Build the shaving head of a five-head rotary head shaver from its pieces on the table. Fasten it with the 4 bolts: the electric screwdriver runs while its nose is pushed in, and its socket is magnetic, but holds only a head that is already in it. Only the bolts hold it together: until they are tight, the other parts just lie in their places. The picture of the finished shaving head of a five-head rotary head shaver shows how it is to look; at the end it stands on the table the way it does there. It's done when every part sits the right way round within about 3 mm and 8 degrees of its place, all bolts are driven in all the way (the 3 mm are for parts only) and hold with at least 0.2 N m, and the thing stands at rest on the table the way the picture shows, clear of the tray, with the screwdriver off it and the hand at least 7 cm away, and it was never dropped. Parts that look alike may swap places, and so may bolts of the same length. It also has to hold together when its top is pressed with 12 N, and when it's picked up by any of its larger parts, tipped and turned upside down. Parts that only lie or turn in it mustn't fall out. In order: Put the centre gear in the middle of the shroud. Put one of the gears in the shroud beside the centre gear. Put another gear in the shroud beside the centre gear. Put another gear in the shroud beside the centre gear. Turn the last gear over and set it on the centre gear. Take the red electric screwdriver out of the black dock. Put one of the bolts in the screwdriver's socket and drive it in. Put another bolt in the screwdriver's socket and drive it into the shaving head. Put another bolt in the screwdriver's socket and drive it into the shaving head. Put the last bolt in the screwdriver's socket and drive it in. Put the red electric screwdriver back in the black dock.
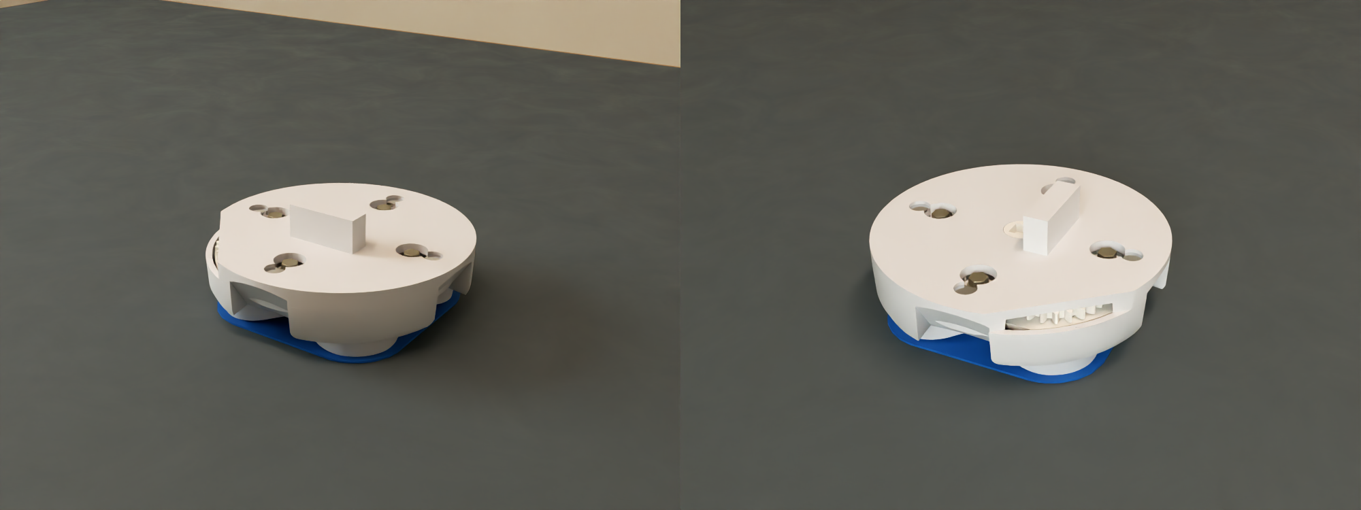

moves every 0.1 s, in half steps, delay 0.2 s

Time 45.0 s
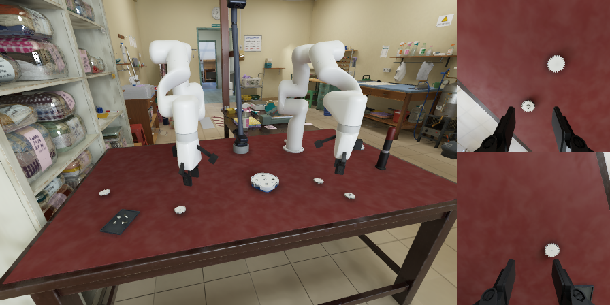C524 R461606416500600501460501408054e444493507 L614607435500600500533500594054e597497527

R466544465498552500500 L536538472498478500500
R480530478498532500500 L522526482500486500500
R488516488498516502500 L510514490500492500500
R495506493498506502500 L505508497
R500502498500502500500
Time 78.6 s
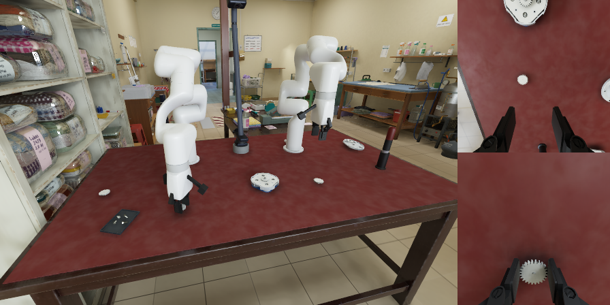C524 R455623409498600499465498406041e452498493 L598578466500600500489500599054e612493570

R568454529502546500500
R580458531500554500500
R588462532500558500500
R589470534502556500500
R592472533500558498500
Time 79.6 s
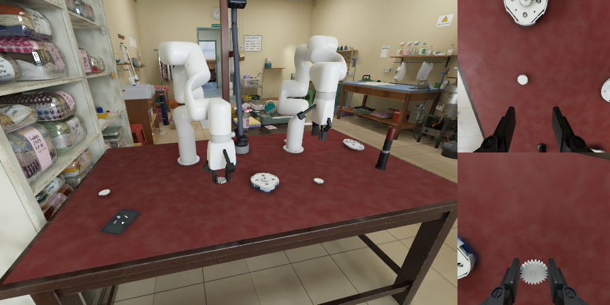C524 R497604425499600500403499475041e452493507 L598578466500600500489500599054e611493570

R592506541500558498500
R593512537500558498500
R590514530500558498500
R586520532500554500500e551516497
R578528532500548500500
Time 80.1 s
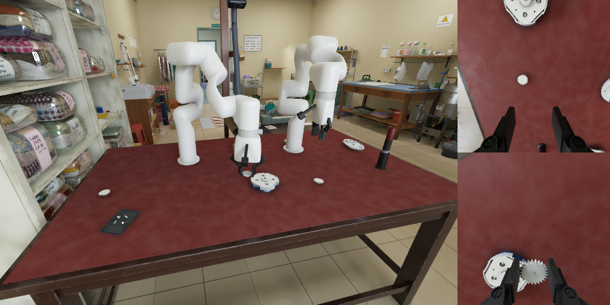C524 R522606435499600500405499530041e461496505 L598578466500600500489500599054e611493570

R559536525500536500500
R538538513498526498500
R523536510498514498500
R507530505
R498518500
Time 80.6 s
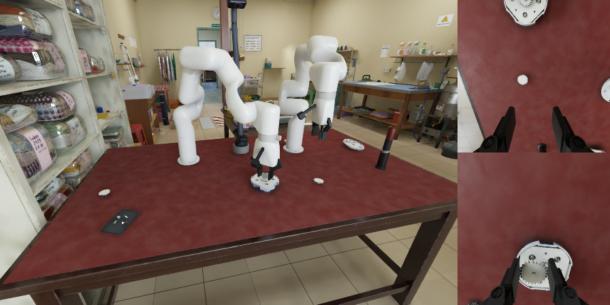C524 R539614442500600500421500562041e472500505 L598578466500600500489500599054e611493570

R498508500
hold
hold
R500500500500502500500
hold
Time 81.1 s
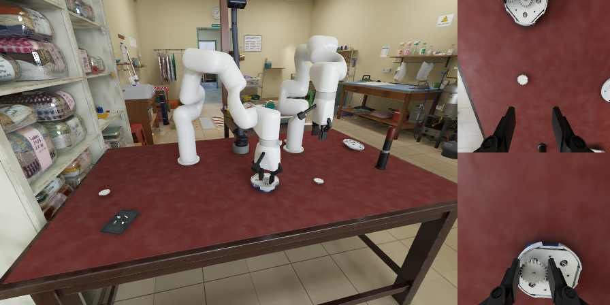C524 R539618442500600500422500562041e473501504 L598578466500600500489500599054e612493570

hold
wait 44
R500504500
R500506500
R498508500
hold
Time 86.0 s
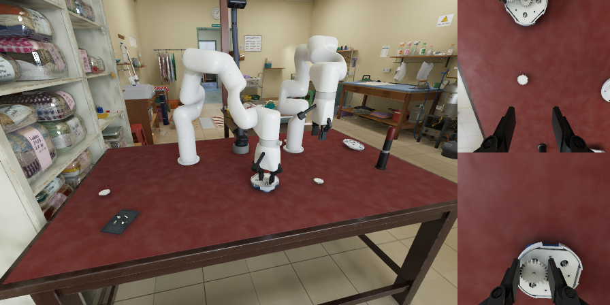C524 R539618442500600500422500563041e474501504 L598578466500600500489500599054e612493570

R498504500
hold
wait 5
R500502500
R500504502
R500506502
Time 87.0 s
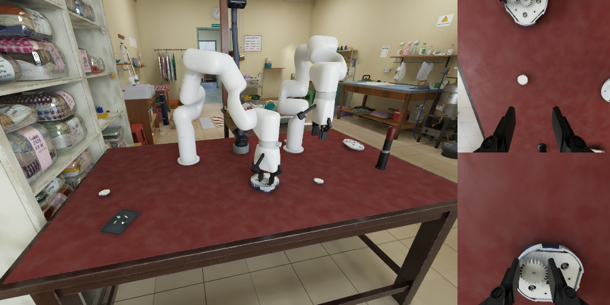C524 R538619442500600500422500563041e474502504 L598578466500600500489500599054e612493570

R500504500
R500504500
R500502498
R502504500
hold
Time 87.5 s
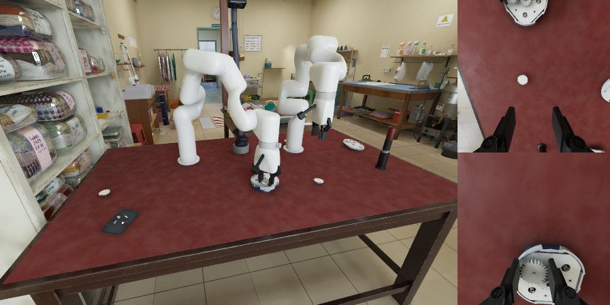C524 R538620442500600500422500563041e474502503 L598578466500600500489500599054e612493570

R500504500
hold
R500504502
hold
hold
R498504500
hold
R500504500
hold
hold
R500502500
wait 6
Re489500484
hold
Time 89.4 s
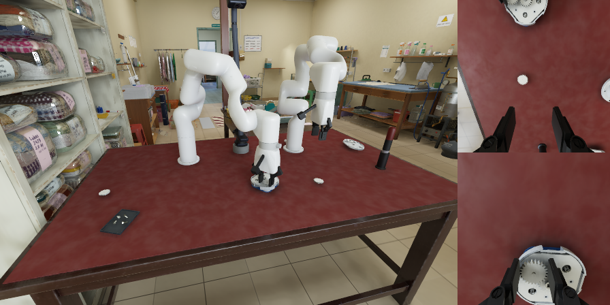C524 R539621442500600500422500563041e475502503 L598578466500600500489500599054e612493570

R500504500
hold
R498504500
hold
R498502500
R500502500
R500504500
hold
R500504502
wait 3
R500500500
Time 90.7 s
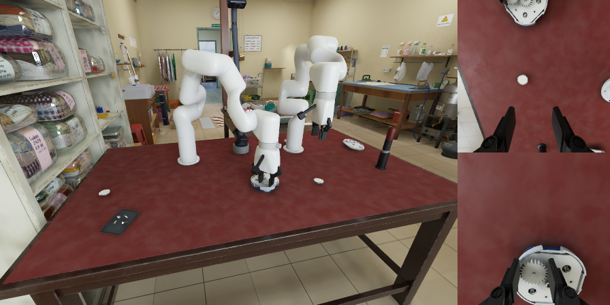C524 R538621442500600500422500563041e473502501 L598578466500600500489500599054e612493570

hold
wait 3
R500502500
hold
R500504500
R500504500
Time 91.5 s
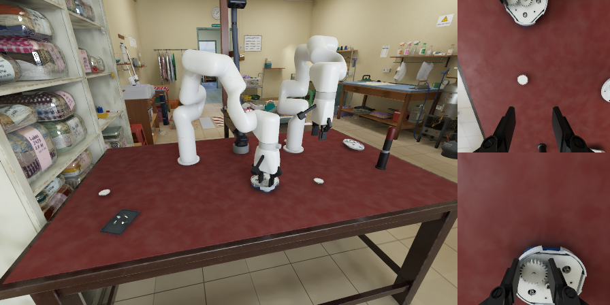C524 R538621442500600500422500563041e473502501 L598578466500600500489500599054e612493570

R500504500
R500504500
hold
hold
hold
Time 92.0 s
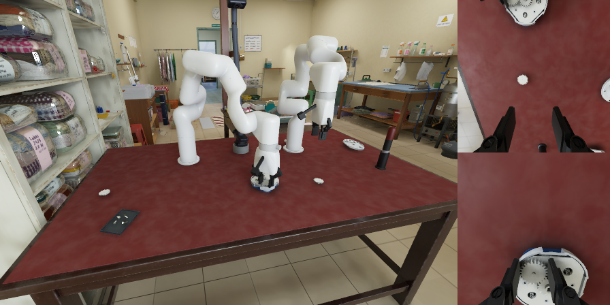C524 R538622442500600500422500563041e474502501 L598578466500600500489500599054e612493570

hold
Re492500488
hold
hold
hold
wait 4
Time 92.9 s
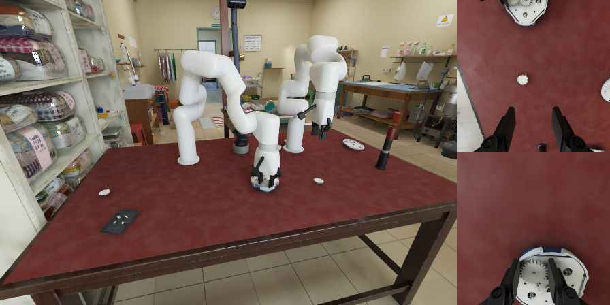C524 R538622442500600500422500563041e473502500 L598578466500600500489500599054e612493570

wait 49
R500500500500500500514
R500500500500500500506
hold
hold
hold
R500498500 L500502498500498500500
R500494500 L500508498500492500500
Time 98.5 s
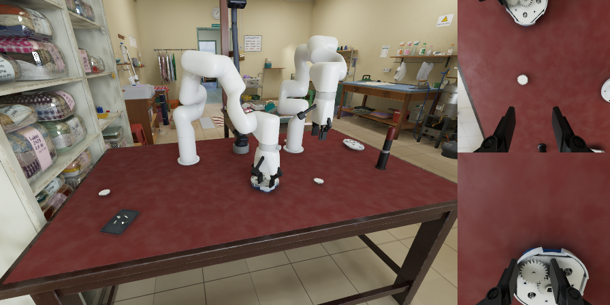C524 R538622442500600500422500563047e473502500 L598578466500600500488500599054e612493570

R500488500 L503524494500480500500
R498480500 L504542491500468500500
R492472499500498500500 L505562485500450500500
R482466497500496500500 L506576479500436500500
R461466489500490500500 L508588479500428500500
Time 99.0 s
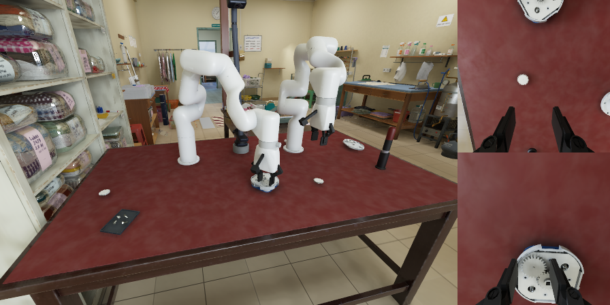C524 R538618442500600500422500562047e470501501 L599587464500600500464500593054e609492565

R442470483502486500507 L510590479498424500500
R424476482502482502500 L510588479498426500500
R416480483500480500500 L507580481498432500500
R406484479500478500500 L507564485498444500500
R406486479500478500500 L504542491498462500500
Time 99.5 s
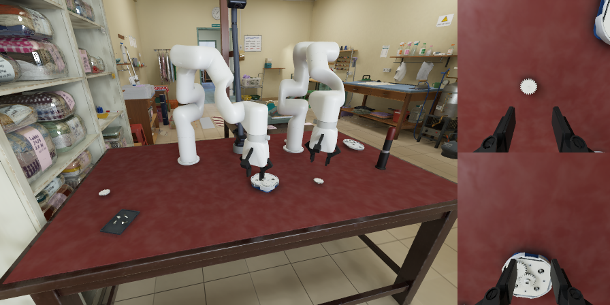C524 R521610438500600500414500550055e459495505 L601611458500600501413499549054e602492546

R407488483500478500500 L503522494498480500500
R404488483500478500500 L500512498498492500500
R405488487502478502500
R401486486500478502500
R399488486500478500500
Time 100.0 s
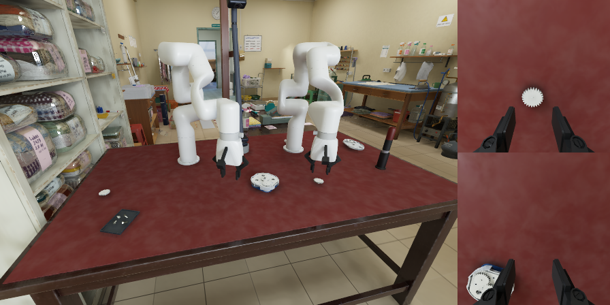C524 R492606433500600500404500529054e447492511 L602617457500600500405500531054e601493540

R401490488502478500500
R404494489502478500500
R400498490500478502500
R399500494500478502500
R401498494500478500500
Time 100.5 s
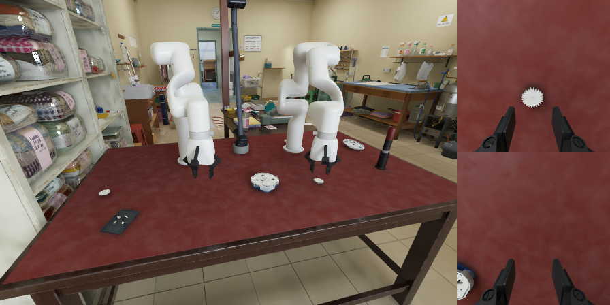C524 R468605430500600500400500510054e438491517 L602617457500600500405500531054e601493540

R401500498500478500500
R400498500500478500500
R398500502500478500500e477502514
R402504505500478502500
R401510507500478502500
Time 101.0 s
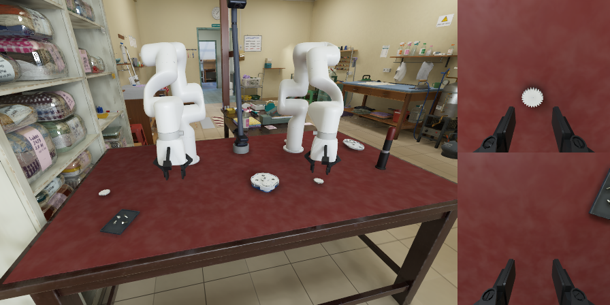C524 R440604429501600500401501488054e432492521 L602617457500600500405500531054e601493540

R402510503500478500500
R397510506500478500500
R403510509500478502500
R399512510500478502500
R405514507500478500500
